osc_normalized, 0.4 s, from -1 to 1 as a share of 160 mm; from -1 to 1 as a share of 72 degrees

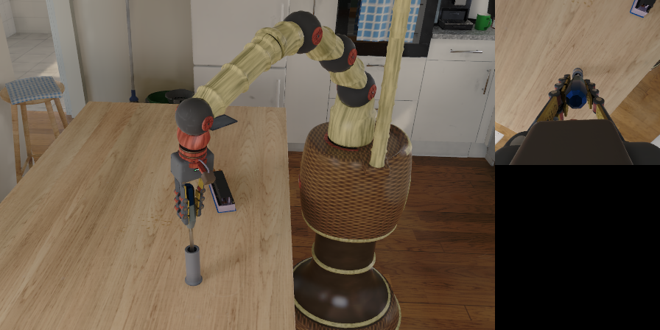R 516 587 230, 9 -12 -99, -80 -60 0, 29. Base. Camera 332 1605 944, 4 -87 -49, -100 -5 1

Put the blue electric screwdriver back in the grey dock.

[0.001, 0.000, -0.324, 0.002, -0.002, 0.000, 0.78, 0.000, 0.000, 0.000]
